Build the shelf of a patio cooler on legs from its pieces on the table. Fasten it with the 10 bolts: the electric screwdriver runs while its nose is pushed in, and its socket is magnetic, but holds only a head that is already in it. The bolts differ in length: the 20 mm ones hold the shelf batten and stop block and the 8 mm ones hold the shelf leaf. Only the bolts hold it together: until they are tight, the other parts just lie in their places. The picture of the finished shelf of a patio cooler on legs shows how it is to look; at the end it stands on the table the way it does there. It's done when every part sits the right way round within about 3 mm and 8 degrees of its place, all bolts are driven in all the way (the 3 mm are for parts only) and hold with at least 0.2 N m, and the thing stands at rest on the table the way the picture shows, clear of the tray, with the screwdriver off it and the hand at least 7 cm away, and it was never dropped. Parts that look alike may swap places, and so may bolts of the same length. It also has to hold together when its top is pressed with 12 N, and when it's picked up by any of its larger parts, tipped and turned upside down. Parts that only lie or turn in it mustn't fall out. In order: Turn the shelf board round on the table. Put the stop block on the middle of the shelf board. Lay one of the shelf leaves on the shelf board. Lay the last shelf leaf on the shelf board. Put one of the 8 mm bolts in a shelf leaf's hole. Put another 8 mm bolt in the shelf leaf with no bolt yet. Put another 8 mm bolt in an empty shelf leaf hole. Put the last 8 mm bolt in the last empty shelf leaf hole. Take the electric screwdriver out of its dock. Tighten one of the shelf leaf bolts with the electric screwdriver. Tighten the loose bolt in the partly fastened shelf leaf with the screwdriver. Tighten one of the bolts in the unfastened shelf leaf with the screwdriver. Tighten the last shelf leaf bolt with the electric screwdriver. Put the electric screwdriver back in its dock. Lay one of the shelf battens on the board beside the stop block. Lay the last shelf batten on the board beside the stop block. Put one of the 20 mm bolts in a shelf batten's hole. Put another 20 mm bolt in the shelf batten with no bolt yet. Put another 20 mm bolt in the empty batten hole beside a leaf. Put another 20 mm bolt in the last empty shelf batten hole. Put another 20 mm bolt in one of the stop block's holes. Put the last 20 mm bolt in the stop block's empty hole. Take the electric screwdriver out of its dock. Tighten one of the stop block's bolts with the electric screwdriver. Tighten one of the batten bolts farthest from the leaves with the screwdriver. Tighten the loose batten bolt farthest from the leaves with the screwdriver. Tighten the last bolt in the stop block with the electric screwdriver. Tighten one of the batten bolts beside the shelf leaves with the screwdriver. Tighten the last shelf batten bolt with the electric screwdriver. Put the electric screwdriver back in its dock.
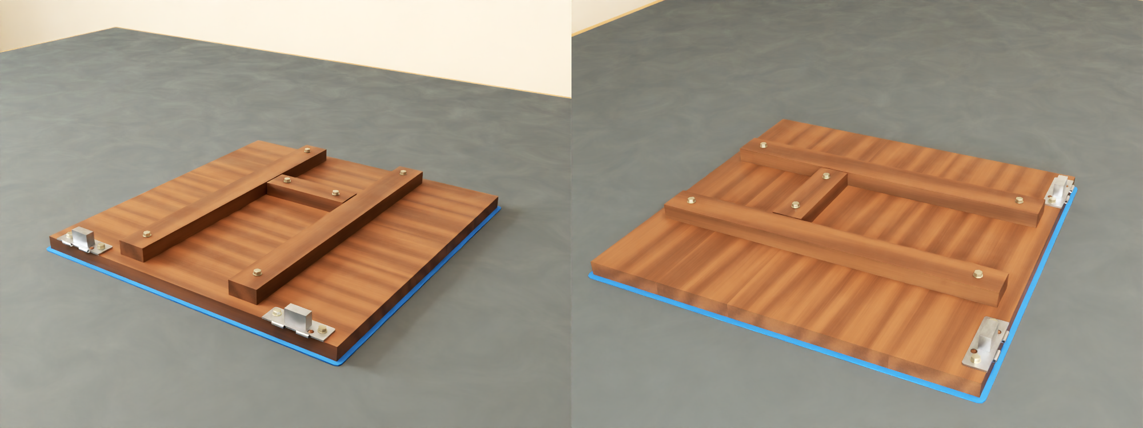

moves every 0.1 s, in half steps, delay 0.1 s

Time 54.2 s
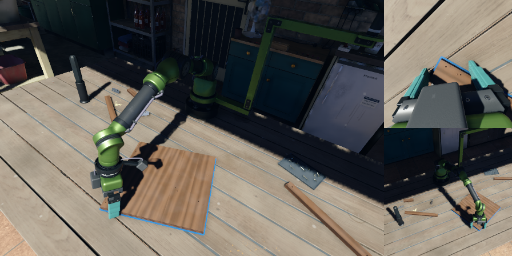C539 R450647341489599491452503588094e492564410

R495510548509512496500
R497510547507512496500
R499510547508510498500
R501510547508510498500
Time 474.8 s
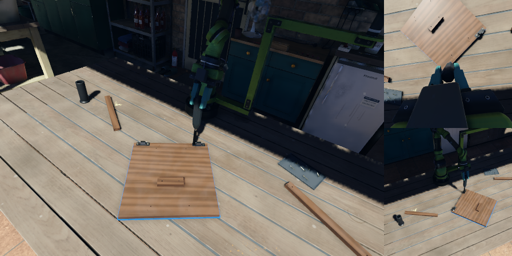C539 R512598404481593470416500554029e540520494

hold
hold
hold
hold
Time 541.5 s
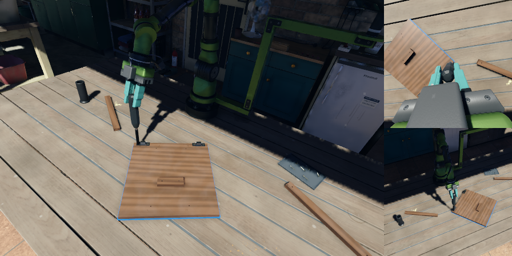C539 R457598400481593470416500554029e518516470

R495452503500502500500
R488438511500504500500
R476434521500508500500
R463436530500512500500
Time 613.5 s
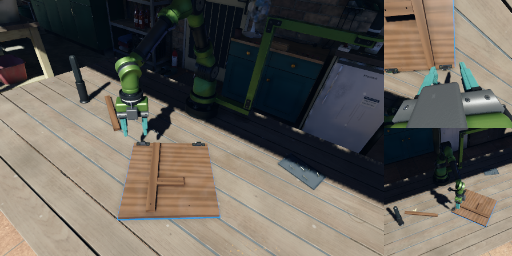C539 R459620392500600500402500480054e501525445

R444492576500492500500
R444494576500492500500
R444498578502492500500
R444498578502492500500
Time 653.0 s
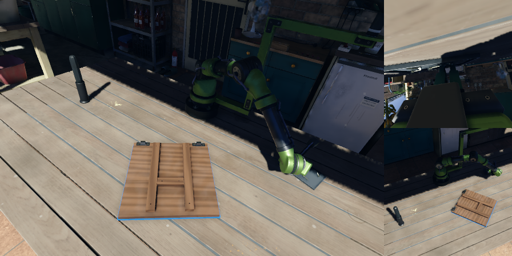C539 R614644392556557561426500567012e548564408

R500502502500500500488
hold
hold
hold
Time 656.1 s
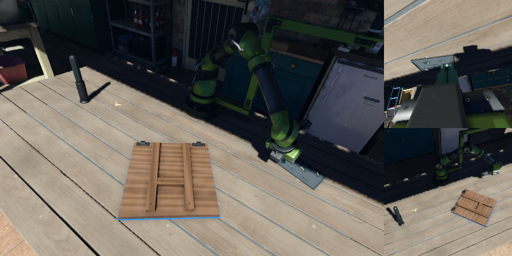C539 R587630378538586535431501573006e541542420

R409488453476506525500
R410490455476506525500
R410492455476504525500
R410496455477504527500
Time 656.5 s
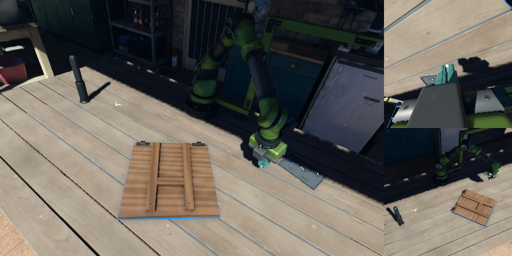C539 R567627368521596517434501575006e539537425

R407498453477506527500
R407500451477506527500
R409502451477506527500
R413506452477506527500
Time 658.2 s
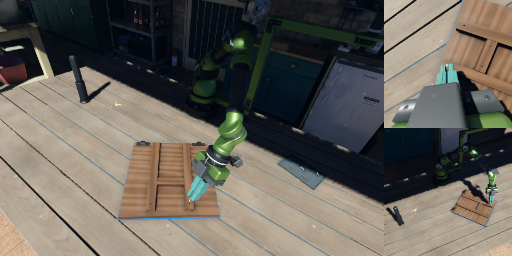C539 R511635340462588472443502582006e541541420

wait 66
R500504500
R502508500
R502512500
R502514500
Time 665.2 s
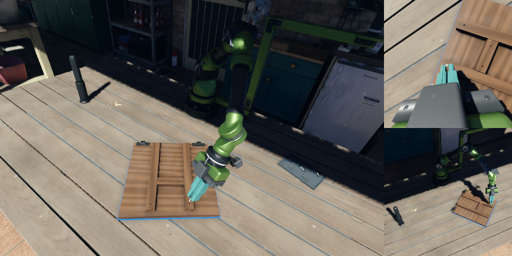C539 R511636339462588472443502582006e541542420

R500512502
hold
R500504500
R500504500
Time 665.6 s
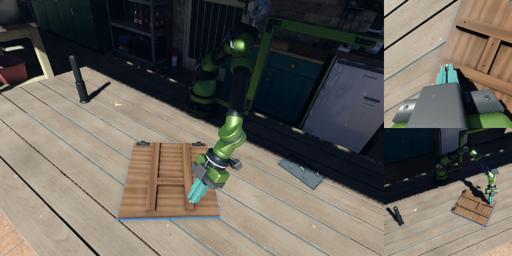C539 R512638340462588472443502582006e541543419

R498502500
R498502500
R498502498
hold
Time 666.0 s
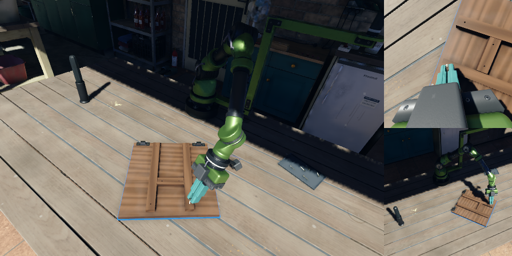C539 R511638340462588472443502582006e541543419

R502500500
hold
R502500502
R501500504
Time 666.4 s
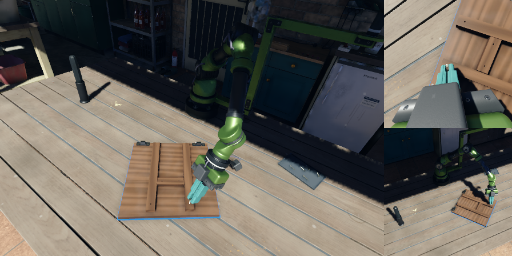C539 R512639340462588472443502582006e541543419

hold
R499500504
R498500502
R498500500
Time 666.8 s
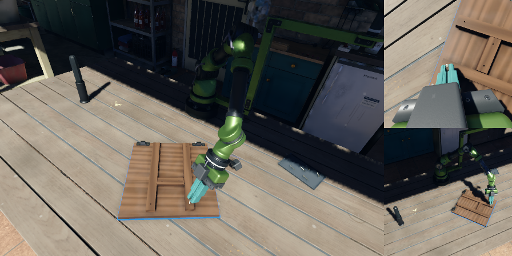C539 R512638340462588471443502582006e541543419

R498502498
hold
hold
R502500500
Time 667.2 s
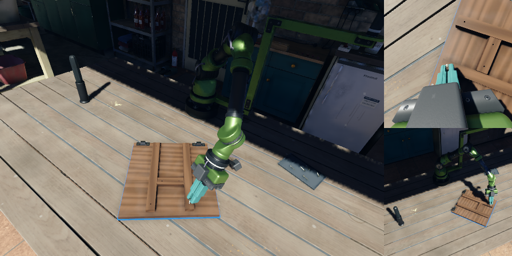C539 R511639340462588472443502582006e541543419

hold
R500502500
hold
hold
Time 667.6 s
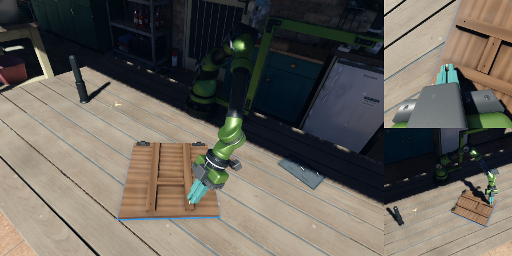C539 R511639340462588472443502582006e541543419

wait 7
R500502500
R500502500500500500514
R500502500500500500504
R500498500
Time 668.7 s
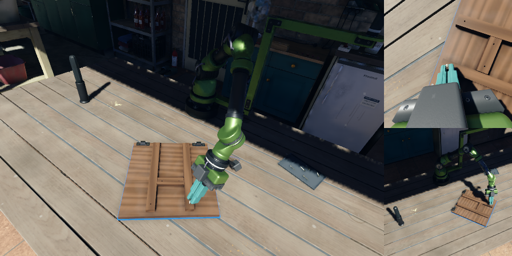C539 R511639340462588472443502582006e541543419

R500492500
R500484500
R500474500500500500503
R500470500
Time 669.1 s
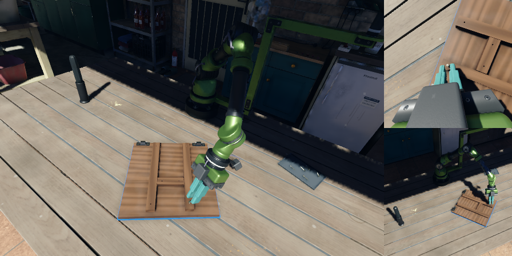C539 R511638340462588472443502582010e541542420

R500474500
R500482502
hold
hold
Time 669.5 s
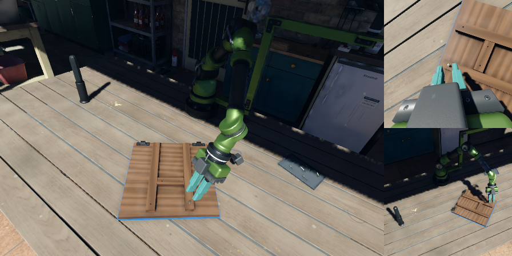C539 R511632340462588472443502582022e540540422

hold
hold
hold
hold
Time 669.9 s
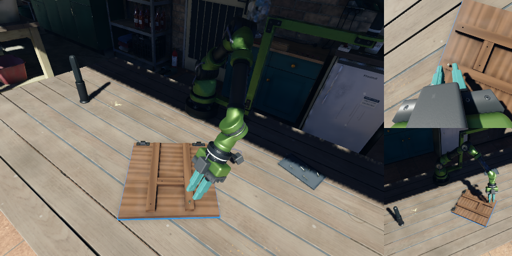C539 R511632340462588472443502582022e540540422

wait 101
R502494500
R506488501500498500503
R520480506502492498500
R535476513503486495500e484476522
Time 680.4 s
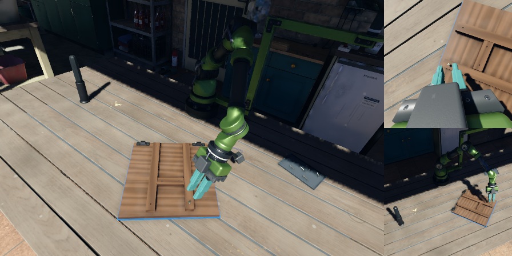C539 R512631340462588471442502582022e540539423

R555474522505480495500
R571476529507476493503
R584482534509474492495e492474530
R584488534509472492500e484480523
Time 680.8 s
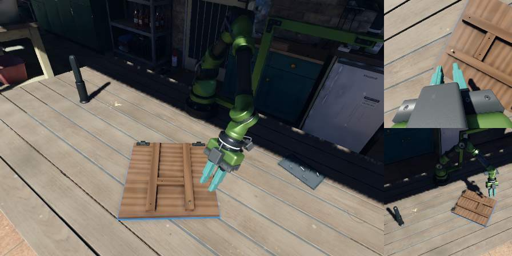C539 R524625345471591470431502573025e538533429

R589494536511472492500
R593496537511472494505
R594498534509472494500e502494510
R592500535509474494500
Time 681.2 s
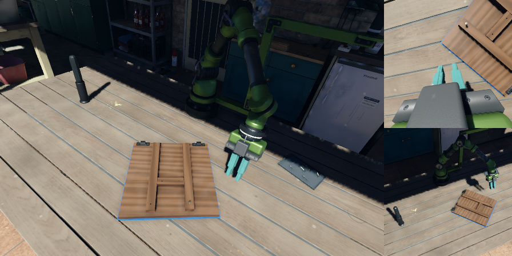C539 R543623352482594471418502557020e537529434

R589500536511474496500
R591502537511472496500e505502497
R591504537511472496500e500506490
R591506537511472496500
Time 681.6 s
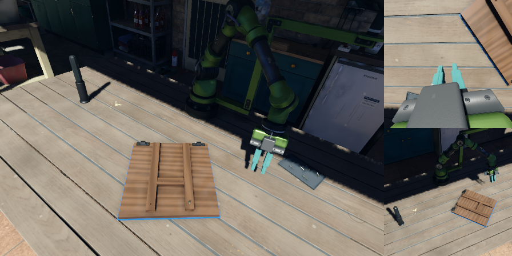C539 R564623360491597476408501538020e538529435

R591510539512472498500e513514483
R593514539512472498500
R591516537512474498500e517526472
R591518537512472498500e518532466
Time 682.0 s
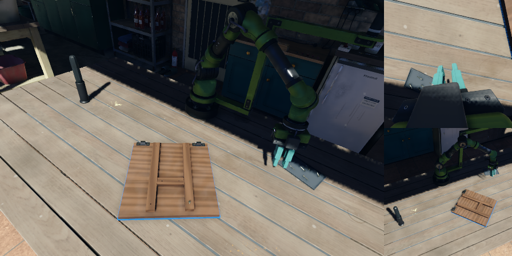C539 R584625368497599483402500518020e541532431

R586520534512472500500e519538464
R589522536512472500500e527546462
R584530532510472500500e528556458
R575540528511472502500e530562457
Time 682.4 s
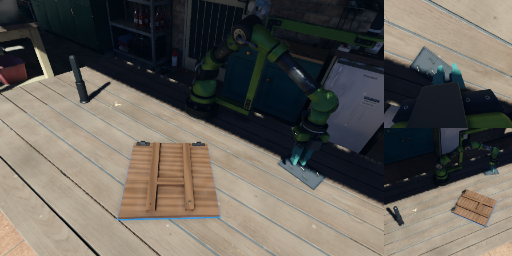C539 R601629375500600491400500500020e546541423

R560544523511476502500e528560464
R544542518508482500500e520554469
R525532511504488499500
R509520504502494500500e501524485
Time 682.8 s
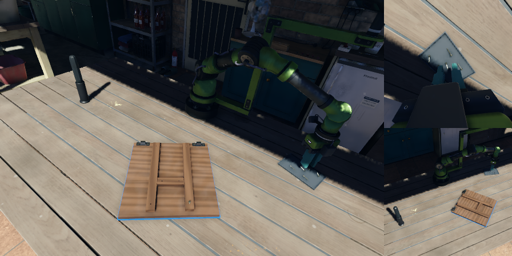C539 R616638381500600499402499480020e552554415

R504510501
R500504500500500500500
hold
hold
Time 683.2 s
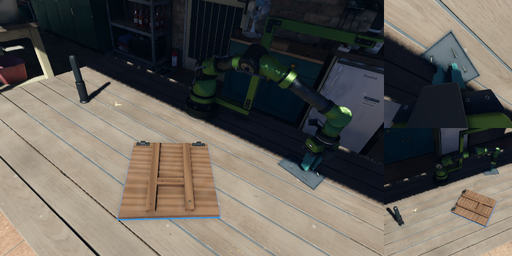C539 R618642382499600501403500476020e552557413

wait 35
R500500500500500500492
R500504500
R500508500
R498516498
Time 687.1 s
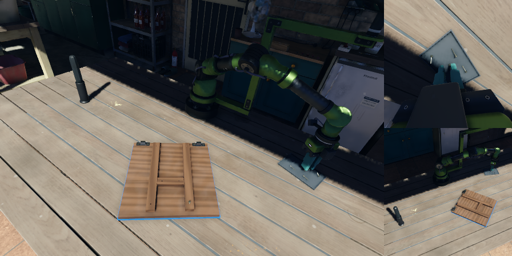C539 R618642382500600500403500476012e552557413

R496520499
R496520499
R498516500
R498510500
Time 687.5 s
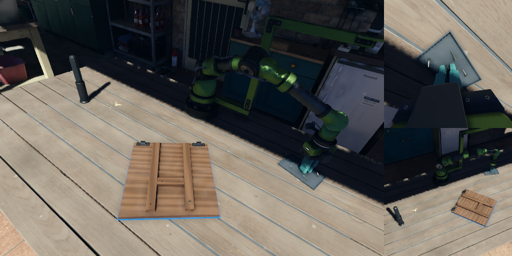C539 R618646382499600500403500476012e553559412

R500506500
hold
hold
R500502500500500500488
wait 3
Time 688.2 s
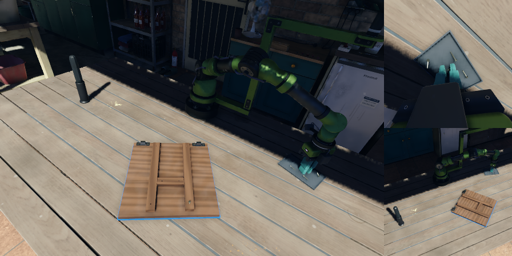C539 R617647382500600500403500476012e553559412

hold
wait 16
R498500498
R498494498500498500500
R489484498500496500500
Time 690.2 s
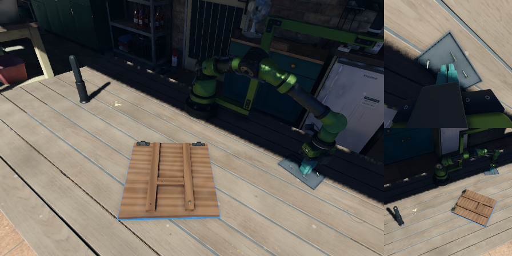C539 R617647382500600500403500476006e553559412

R475470497500494500500
R456466494500490500500
R437468492500486500500
R424474488500482500500
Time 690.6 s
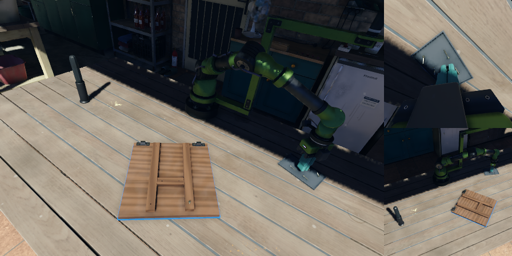C539 R613643381500600500404500473006e547554413

R418482490502482502500
R414488488502482502500e433476503
R410494489500482500500
R408496488500482500500
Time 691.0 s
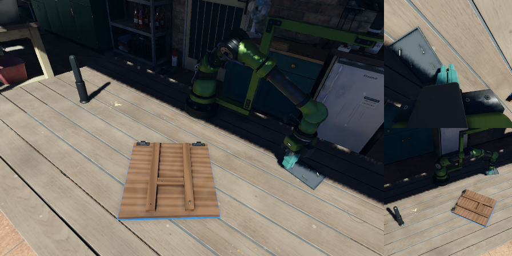C539 R594637379500600500409500459006e533547414

R410496487500482502500
R407496486500482502500
R406496486500482500500
R406498488500482500500
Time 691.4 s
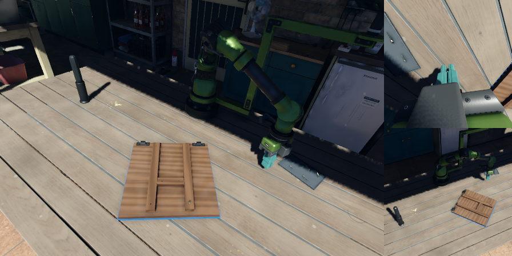C539 R574636376500600500416500446006e519542417

R406502488500482502500e440494518
R406502486500482502500
R407504484500482500500
R407506486500482500500
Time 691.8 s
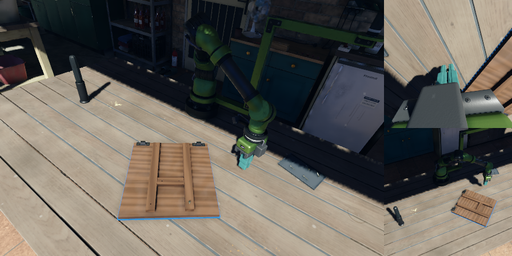C539 R553636373500600500424500435006e506540422

R410508489500482502500
R415512490500482502500
R418518490500484500500
R431522489500484500500
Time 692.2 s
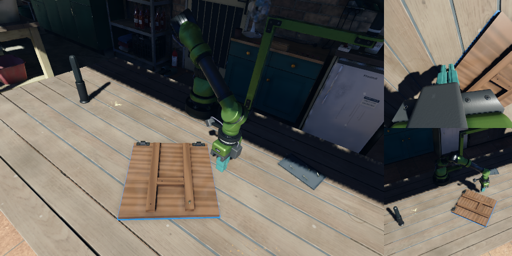C539 R534638371500600500434500425006e496540426

R447522492500486502500
R465520497500492502500
R483516497500496500500
R496510499
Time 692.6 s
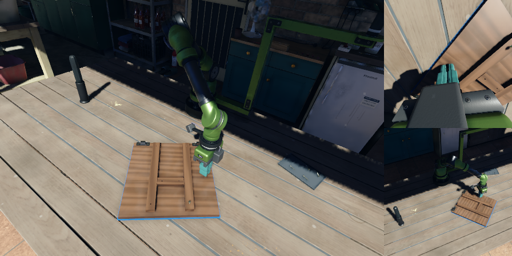C539 R521643369499600500441500419006e490543426

R502506500
R502504502
hold
R500502500
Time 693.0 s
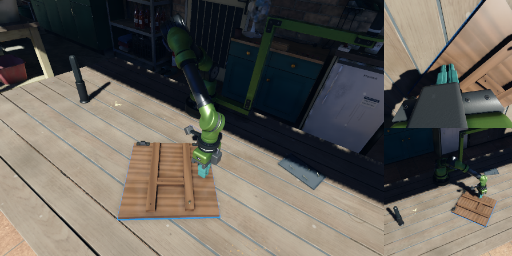C539 R521645369500600500442500419006e490543426

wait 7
R500502500500500500515
R500502500500500500508
hold
hold
hold
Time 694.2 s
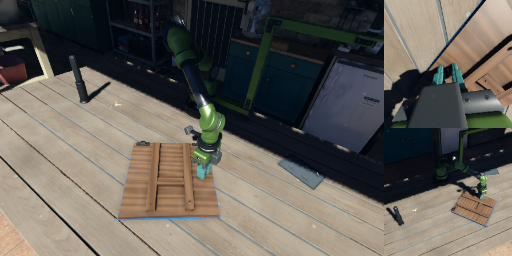C539 R521645369500600500442500419021e490543426

hold
hold
hold
hold
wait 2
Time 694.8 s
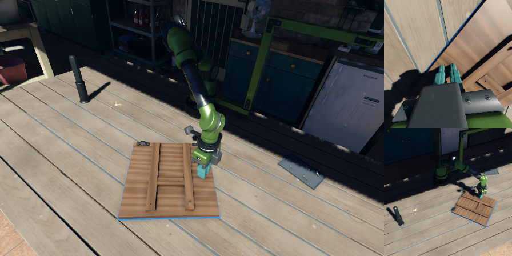C539 R521645369500600500442500419014e490543426

hold
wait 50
R500498500
R500494500502500502506
R500488500505500507500
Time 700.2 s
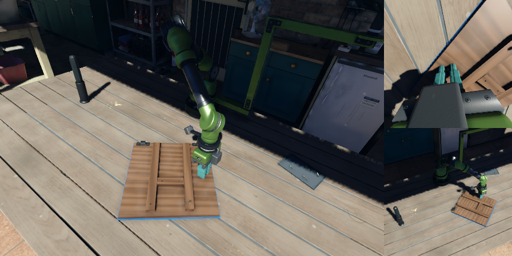C539 R521644369499600500442500419014e490543426

R500484500509500513500
R500482500512500518500
R498482500517500525500
R498482500520498529500
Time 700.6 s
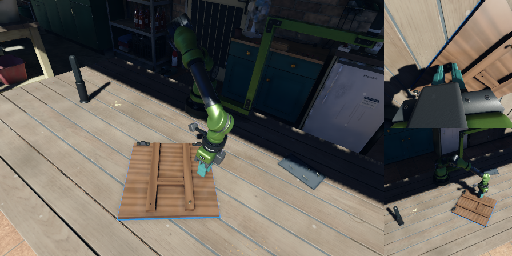C539 R521641369491599506442500419020e495543424

R500484502520498529500e545514469
R498486502518500529500
R496488503518500529500
R498488502520498529500
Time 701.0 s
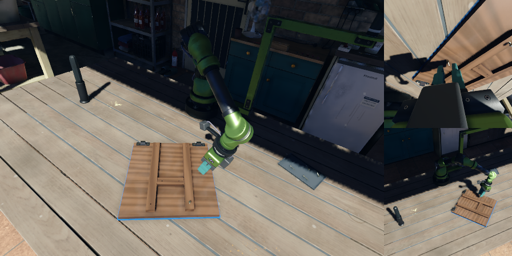C539 R521637370468592522443499418020e505545417

R498490502520498529500
R499492504520500529500
R497494505518500529500
R497496505518498527500
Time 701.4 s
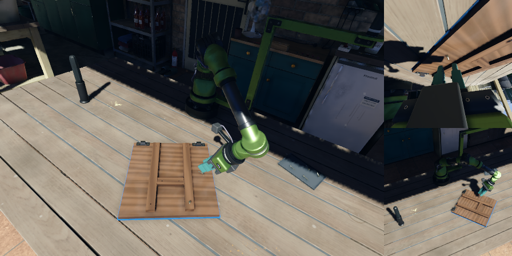C539 R520635371449579535443500418020e517550411

R498498502518498527500
R500500502517500523500
R500504502514500520500
R500506500509498515500
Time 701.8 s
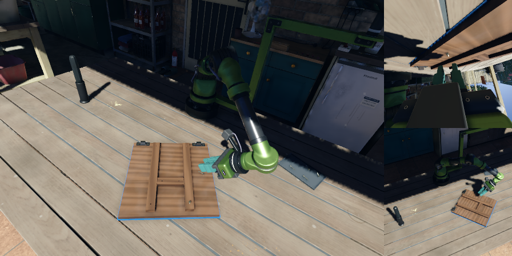C539 R520635371436563544444500417020e528557407

R500506500504498509500
hold
R500502500
hold
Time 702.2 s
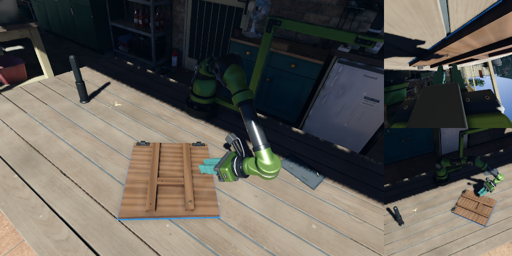C539 R520636371432557545445499417020e532561405

R500502500502500500500
hold
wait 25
R500502500500500500492
R500506498
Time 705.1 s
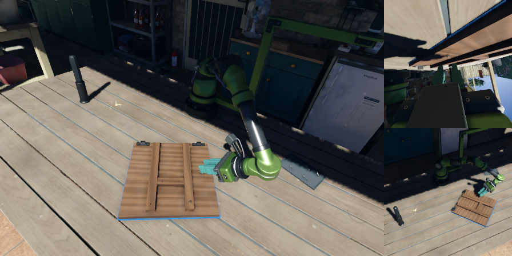C539 R520636371432557546445500417020e533562405

R497512496
R497518496
R499520496
R500518498
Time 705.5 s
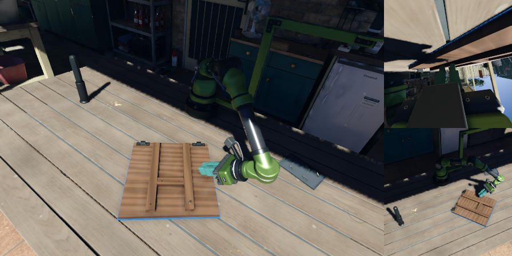C539 R520639371432557546445500417012e533563404

R500512500
R500508500
R498506500
hold
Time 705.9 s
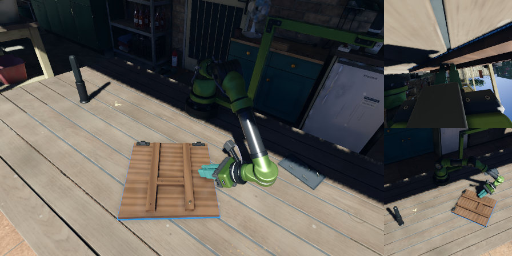C539 R520642371432557546445500417012e533566403

hold
R500504500500500500488
hold
hold
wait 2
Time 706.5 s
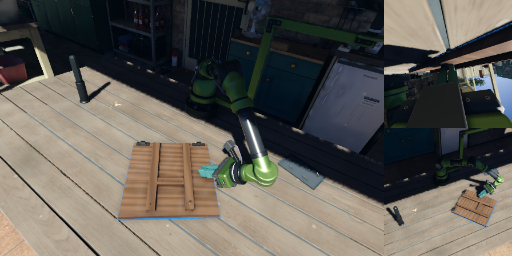C539 R519642370432557546444500417007e533566403

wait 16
R498500500
R498494502500500498500
R496484503497500496500
R497474505494502491500
R491470508491502484500e455452519
